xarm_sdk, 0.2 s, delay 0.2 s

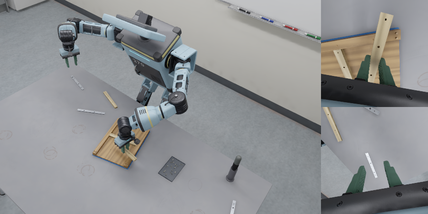R 429 -345 1032, -1 0 -100, 94 -34 -1, 42. L 599 270 831, 0 0 -100, 99 -13 0, 20. Base. Camera 1357 998 2212, -59 -40 -70, -61 79 7
right.set_servo_cartesian([429.2, -345.4, 1031.9, -179.5, -0.1, 70.1])
right.set_gripper_position(322)
left.set_servo_cartesian([598.7, 270.4, 830.9, -179.9, 0.1, 82.4])
left.set_gripper_position(152)
base.move(0.0, 0.0, 0.0)

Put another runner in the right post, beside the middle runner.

right.set_servo_cartesian([429.2, -345.6, 1031.6, -179.5, -0.1, 70.1])
left.set_servo_cartesian([614.6, 210.9, 829.1, -179.8, 0.0, 104.2])
left.set_gripper_position(0)
base.move(0.1, 0.2, 0.0)
